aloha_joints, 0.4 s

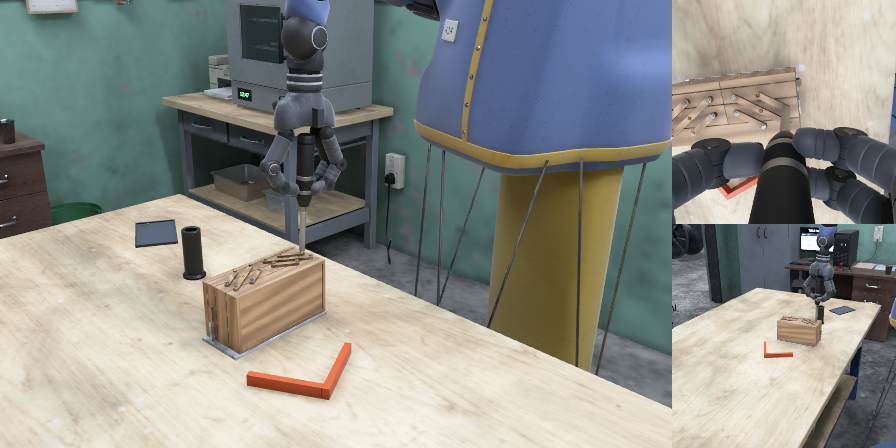R joints 107 12 -105 124 -70 4 9, 545 101 230, 5 6 -100, -98 -20 -6, 15, tips 0 -24 159, 15 15 158, -15 13 159. Torso joints 715. Base. Camera 939 1100 593, -39 -85 -37, -91 41 0
[1.870, 0.215, -1.827, 2.158, -1.213, 0.069, 0.155, 0.10, 0.000, -0.024, 0.159, 0.015, 0.015, 0.158, -0.015, 0.013, 0.159, 0.715, 0.000, 0.000, 0.000]

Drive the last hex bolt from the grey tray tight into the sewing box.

[1.866, 0.222, -1.825, 2.132, -1.213, 0.109, 0.126, 0.00, 0.000, -0.011, 0.152, 0.015, 0.007, 0.154, -0.015, 0.004, 0.154, 0.715, 0.000, 0.000, 0.000]
